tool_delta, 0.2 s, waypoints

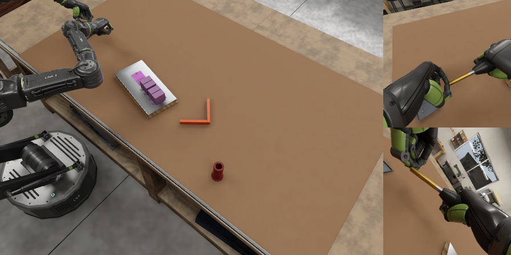R -406 984 1180, 43 88 19, 38 -37 85, 0, tips 36 65 102, 20 35 72, 5 34 72, -9 30 67, -20 29 65. L -531 980 1248, 20 84 -50, -66 -26 -70, 0, tips 18 -40 106, 19 -52 108, 6 -45 63, -10 -43 56, -22 -42 51. Base. Camera 1863, 0 84 54, 100 0 0

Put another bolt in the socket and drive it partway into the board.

R493499498500499501500t498510495i501508483m500508483r500510483l498510483 L501500500500500500500t501497498i500502499m500500503r500501502l501501502 B500500500
